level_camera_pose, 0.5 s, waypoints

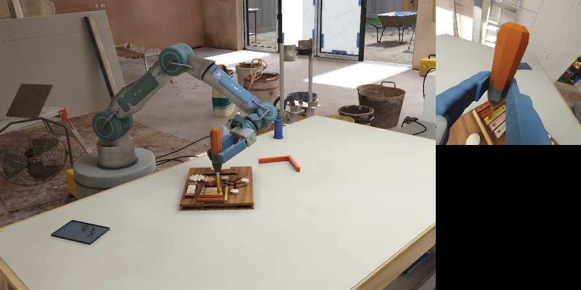R -43 546 1433, -74 33 -59, -62 0 78, 33. Base. Camera 713, -2 34 94, 100 5 0
R489636608426533441438500578033 B500500500

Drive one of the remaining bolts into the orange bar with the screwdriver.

R488633608426533441438500578020
